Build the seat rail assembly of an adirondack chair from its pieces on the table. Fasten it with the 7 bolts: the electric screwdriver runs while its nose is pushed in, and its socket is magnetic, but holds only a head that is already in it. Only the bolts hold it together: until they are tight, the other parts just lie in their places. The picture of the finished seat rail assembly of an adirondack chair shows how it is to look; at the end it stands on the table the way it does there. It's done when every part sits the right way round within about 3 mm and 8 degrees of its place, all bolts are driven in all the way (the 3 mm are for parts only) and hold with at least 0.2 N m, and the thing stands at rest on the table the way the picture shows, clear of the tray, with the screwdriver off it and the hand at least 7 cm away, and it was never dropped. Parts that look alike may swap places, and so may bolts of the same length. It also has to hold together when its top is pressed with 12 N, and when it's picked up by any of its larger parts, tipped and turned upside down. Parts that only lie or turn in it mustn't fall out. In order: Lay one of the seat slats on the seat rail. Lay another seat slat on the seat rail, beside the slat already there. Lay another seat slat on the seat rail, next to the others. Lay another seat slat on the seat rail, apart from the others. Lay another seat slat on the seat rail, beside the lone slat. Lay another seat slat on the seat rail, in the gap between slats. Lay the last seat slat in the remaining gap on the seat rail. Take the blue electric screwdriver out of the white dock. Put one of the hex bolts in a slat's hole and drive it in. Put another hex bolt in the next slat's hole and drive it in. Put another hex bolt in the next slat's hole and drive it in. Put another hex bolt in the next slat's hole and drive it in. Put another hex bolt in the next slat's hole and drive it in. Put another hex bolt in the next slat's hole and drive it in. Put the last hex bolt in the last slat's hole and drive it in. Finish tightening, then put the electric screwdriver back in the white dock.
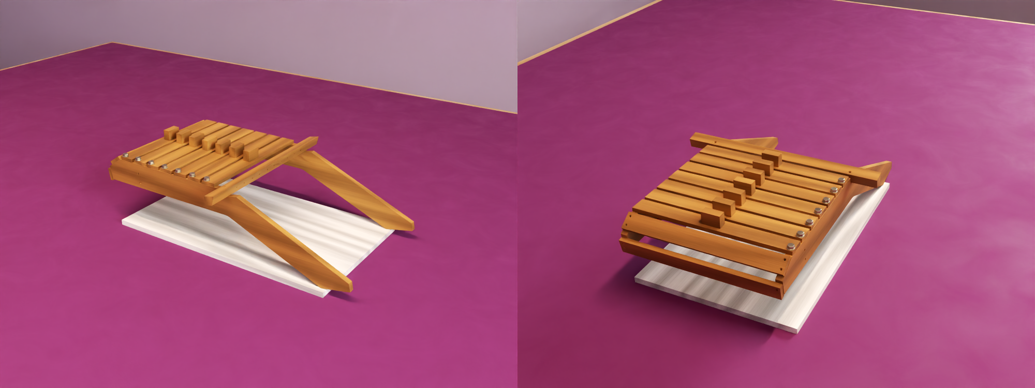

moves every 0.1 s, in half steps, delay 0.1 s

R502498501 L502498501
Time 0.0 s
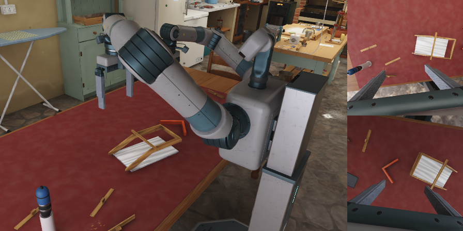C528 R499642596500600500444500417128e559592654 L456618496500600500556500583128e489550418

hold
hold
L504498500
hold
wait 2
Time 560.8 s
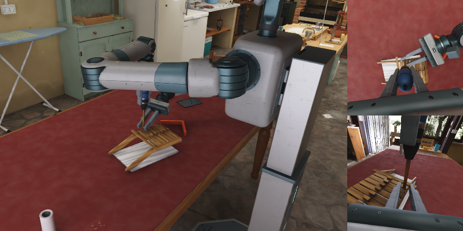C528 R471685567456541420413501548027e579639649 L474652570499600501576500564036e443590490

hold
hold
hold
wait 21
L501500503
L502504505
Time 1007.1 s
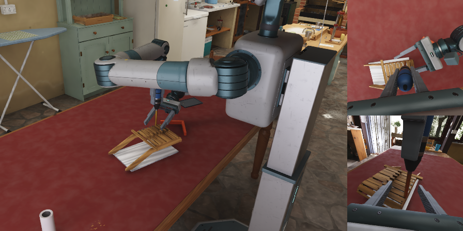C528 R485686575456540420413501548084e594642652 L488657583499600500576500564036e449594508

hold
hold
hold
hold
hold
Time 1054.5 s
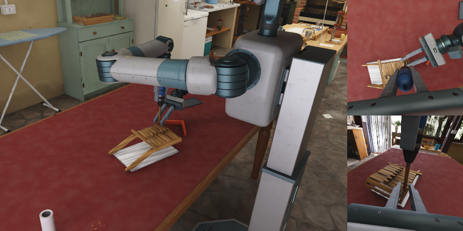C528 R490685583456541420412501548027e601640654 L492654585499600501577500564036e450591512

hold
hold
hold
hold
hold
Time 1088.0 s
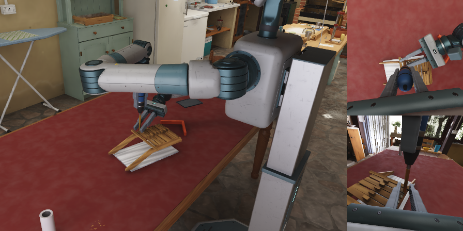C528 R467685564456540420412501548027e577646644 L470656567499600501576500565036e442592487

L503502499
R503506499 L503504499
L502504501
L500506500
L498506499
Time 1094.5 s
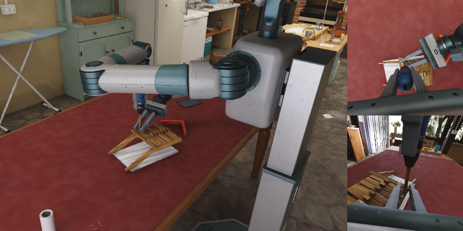C528 R468685563456540420412501548027e577646644 L470657567499600501576500565036e442593487

hold
hold
hold
hold
hold
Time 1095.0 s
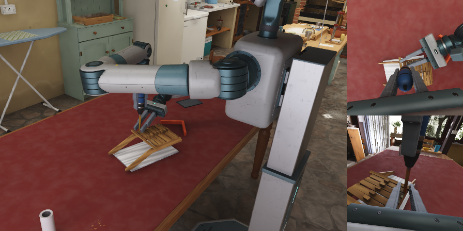C528 R468685563456540420412501548027e577646644 L470657567499600501576500565036e442593487

hold
hold
hold
hold
hold
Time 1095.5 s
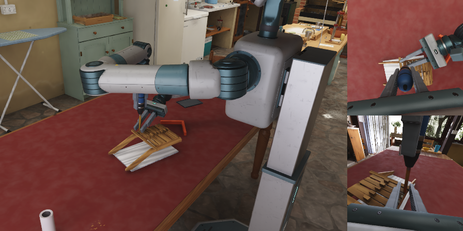C528 R468685563456540420412501548027e577646644 L470657567499600501576500565036e442593487

hold
hold
hold
hold
hold
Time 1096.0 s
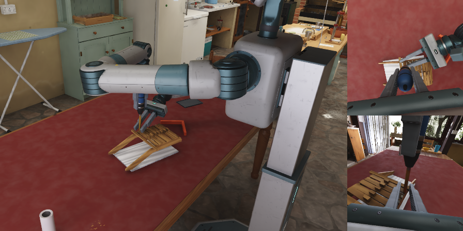C528 R468685563456540420412501548027e577646644 L470657567499600501576500565036e442593487

hold
hold
hold
hold
hold
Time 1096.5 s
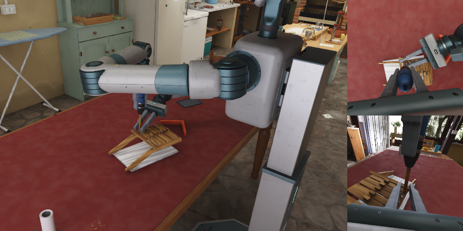C528 R468685563456540420412501548027e577646644 L470657567499600501576500565036e442593487

hold
hold
hold
hold
hold
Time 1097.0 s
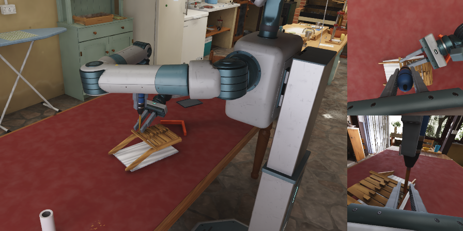C528 R468685563456540420412501548027e577646644 L470657567499600501576500565036e442593487

hold
hold
hold
hold
hold
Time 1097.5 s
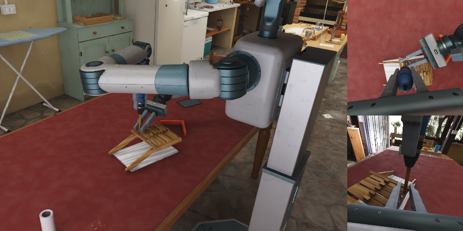C528 R468685563456540420412501548027e577646644 L470657567499600501576500565036e442593487

hold
hold
hold
hold
hold
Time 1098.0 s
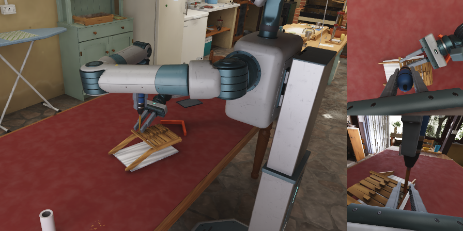C528 R468685564456540420412501548027e577646644 L470657567499600501576500565036e442593487

hold
hold
hold
hold
hold
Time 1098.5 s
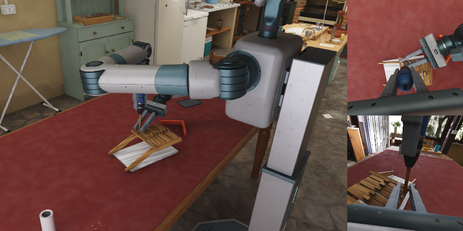C528 R468685564456540420412501548027e577646644 L470657567499600501576500565036e442593487

hold
hold
hold
hold
hold
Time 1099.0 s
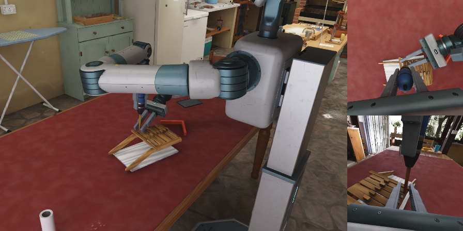C528 R468685564456540420412501548027e577646644 L470657567499600501576500565036e442593487

hold
hold
hold
hold
hold
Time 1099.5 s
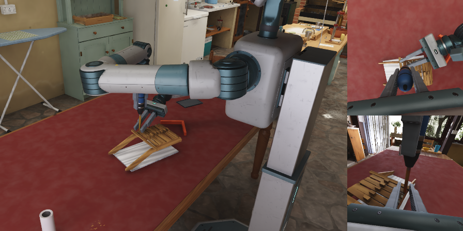C528 R468685564456540420412501548027e577646644 L470657567499600501576500565036e442593487

hold
hold
hold
hold
hold
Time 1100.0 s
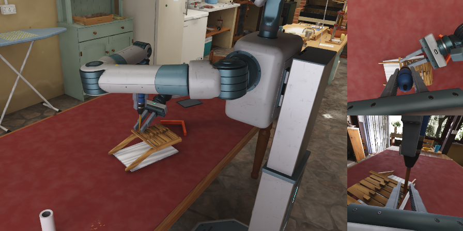C528 R468685564456540420412501548027e577646644 L470657567499600501576500565036e442593487

hold
hold
hold
hold
hold
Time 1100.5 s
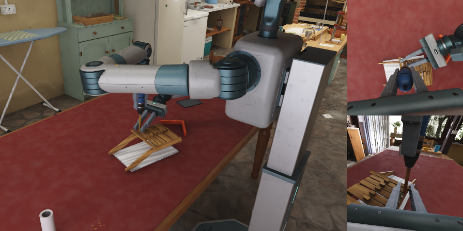C528 R468685564456540420412501548027e577646644 L470657567499600501576500565036e442593487

hold
hold
hold
hold
hold
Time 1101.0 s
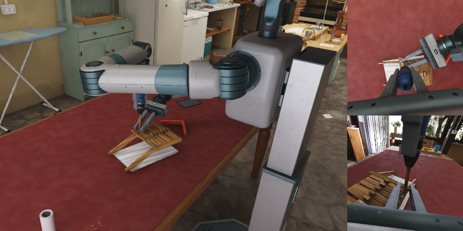C528 R468685564456540420412501548027e577646644 L470657567499600501576500565036e442593487

hold
hold
hold
hold
hold
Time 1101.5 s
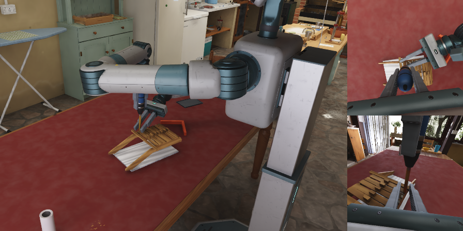C528 R468685564456540420412501548027e577646644 L470657567499600501576500565036e442593487

hold
hold
hold
hold
hold
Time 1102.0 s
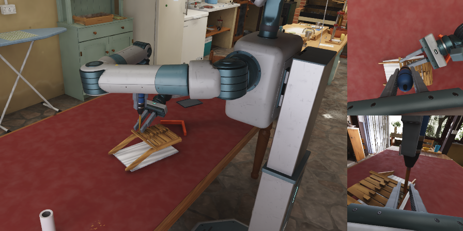C528 R468685564456540420412501548027e577646644 L470657567499600501576500565036e442593487

hold
hold
hold
hold
hold
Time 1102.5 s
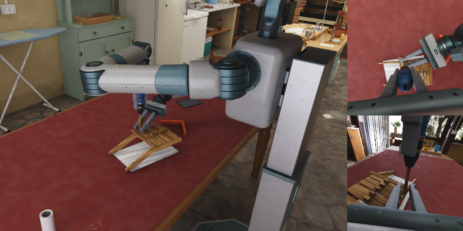C528 R468685564456540420412501548027e577646644 L470657567499600501576500565036e442593487

hold
hold
hold
hold
hold
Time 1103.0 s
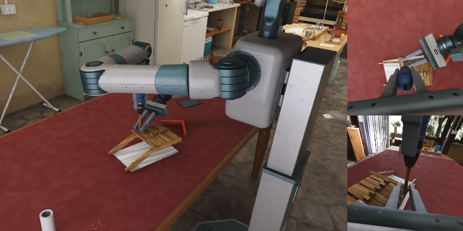C528 R468685564456540420412501548027e577646644 L470657567499600501576500565036e442593487

hold
hold
hold
hold
hold
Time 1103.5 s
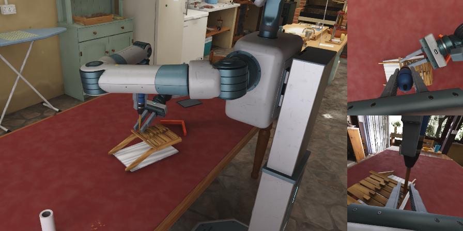C528 R468685564456540420412501548027e577646644 L470657567499600501576500565036e442593487

hold
hold
hold
hold
hold
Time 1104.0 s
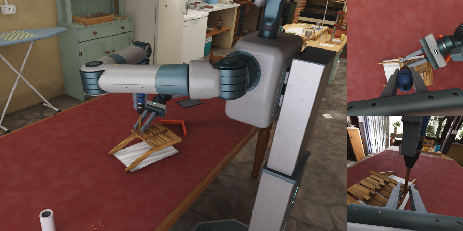C528 R468685564456540420412501548027e577646644 L470657567499600501576500565036e442593487

hold
hold
hold
hold
hold
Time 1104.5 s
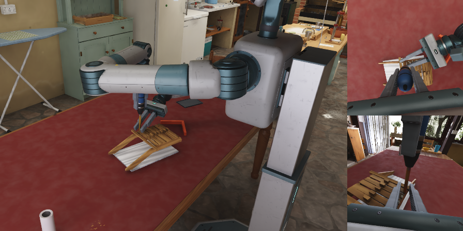C528 R468685564456540420412501548027e577646644 L470657567499600501576500565036e442593487

hold
hold
hold
hold
hold
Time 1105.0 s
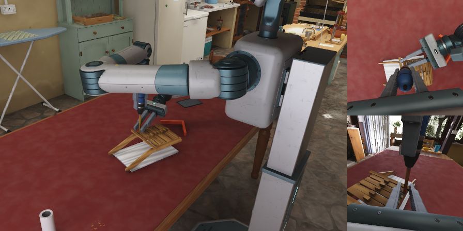C528 R468685564456540420412501548027e577646644 L470657567499600501576500565036e442593487

hold
hold
hold
hold
hold
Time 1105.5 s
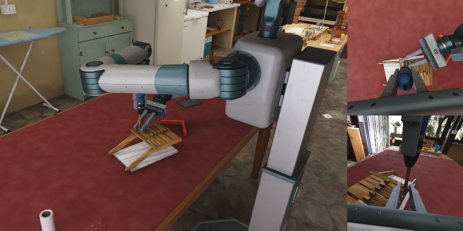C528 R468685564456540420412501548027e577646644 L470657567499600501576500565036e442593487

hold
hold
hold
L501504498
L501498498
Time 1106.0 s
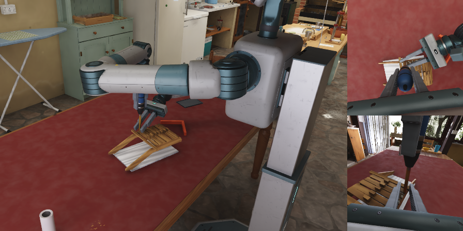C528 R468685564456540420412501548027e577646644 L470657567499600501576500565036e442593487

L500494500
L500494500
L500498500
L501506498e501498498
L501510498
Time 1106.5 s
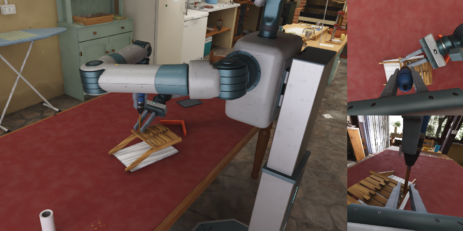C528 R468685564456540420412501548027e577646644 L470656567499600501576500565036e442592487

L501510498
hold
hold
hold
hold
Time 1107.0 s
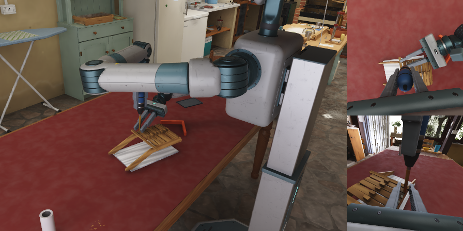C528 R468685564456540420412501548027e577645643 L470657567499600501576500565036e442592487

hold
hold
hold
hold
hold
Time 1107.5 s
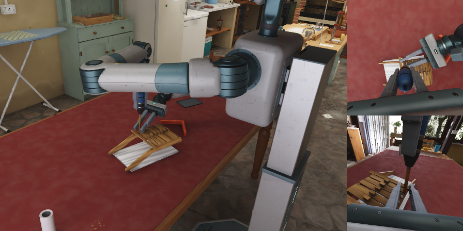C528 R468685564456540420412501548027e577645643 L470657567499600501576500565036e442592487

hold
hold
hold
hold
hold
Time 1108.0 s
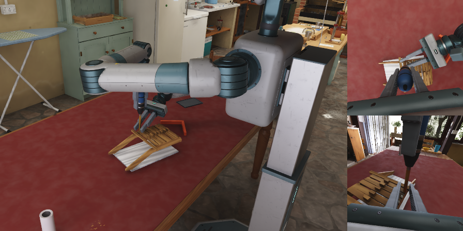C528 R468685564456540420412501548027e577645643 L470657567499600501576500565036e442592487

hold
hold
hold
hold
hold
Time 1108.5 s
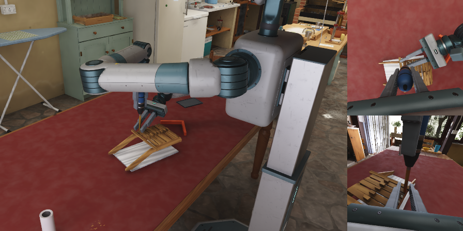C528 R468685564456540420412501548027e577645643 L470657567499600501576500565036e442592487

hold
hold
hold
hold
hold
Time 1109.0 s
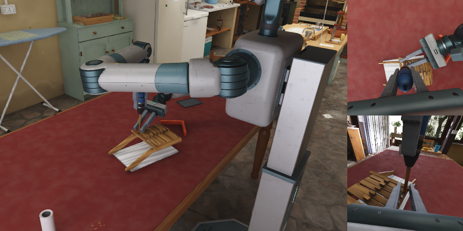C528 R468685564456540420412501548027e577645643 L470657567499600501576500565036e442592487

hold
hold
hold
hold
hold
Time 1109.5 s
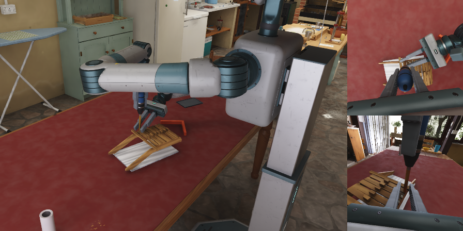C528 R468685564456540420412501548027e577645643 L470657567499600501576500565036e442592487

hold
hold
hold
hold
hold
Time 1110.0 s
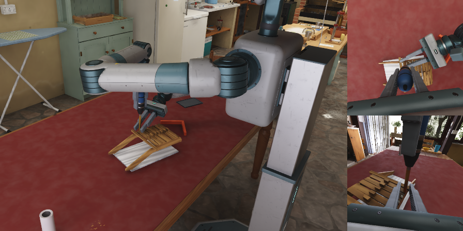C528 R468685564456540420412501548027e577645643 L470657567499600501576500565036e442592487

hold
hold
hold
hold
hold
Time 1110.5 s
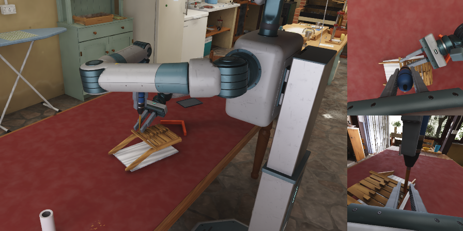C528 R468685564456540420412501548027e577645643 L470657567499600501576500565036e442592487

hold
hold
hold
hold
hold
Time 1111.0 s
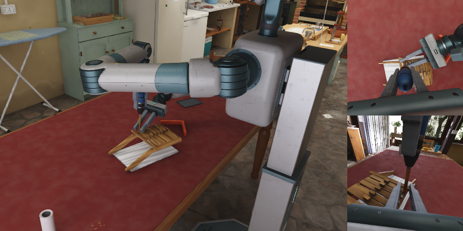C528 R468685564456540420412501548027e577645643 L470657567499600501576500565036e442592487

hold
hold
hold
hold
hold
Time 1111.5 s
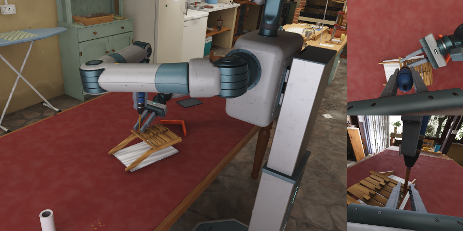C528 R468685564456540420412501548027e577645643 L470657567499600501576500565036e442592487

hold
hold
hold
hold
hold
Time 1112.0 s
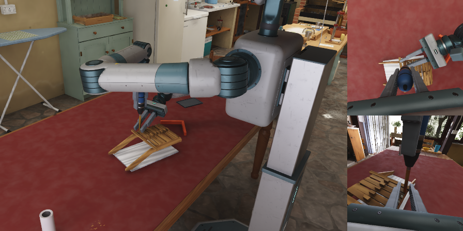C528 R468685564456540420412501548027e577645643 L470657567499600501576500565036e442592487

hold
hold
hold
hold
hold
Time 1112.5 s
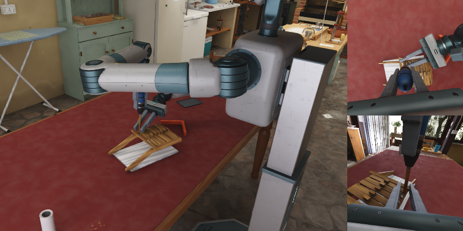C528 R468685564456540420412501548027e577645643 L470657567499600501576500565036e442592487

hold
hold
hold
hold
hold
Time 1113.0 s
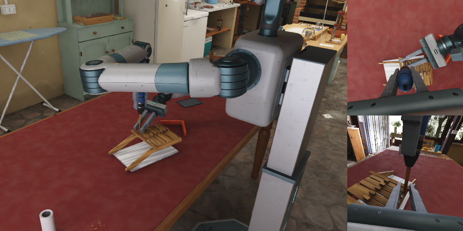C528 R468685564456540420412501548027e577645643 L470657567499600501576500565036e442592487

hold
hold
hold
hold
hold
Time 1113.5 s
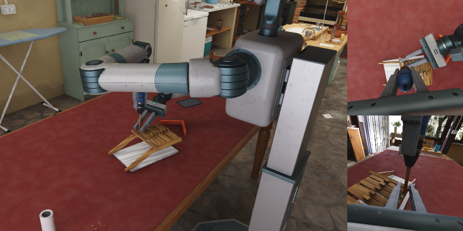C528 R468685564456540420412501548027e577645643 L470657567499600501576500565036e442592487

hold
hold
hold
hold
hold
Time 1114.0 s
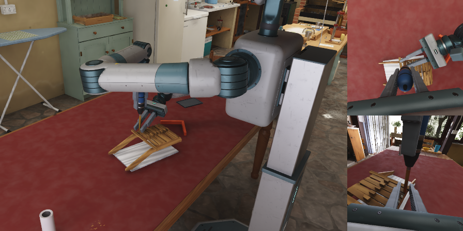C528 R468685564456540420412501548027e577645643 L470657567499600501576500565036e442592487

hold
hold
hold
hold
hold
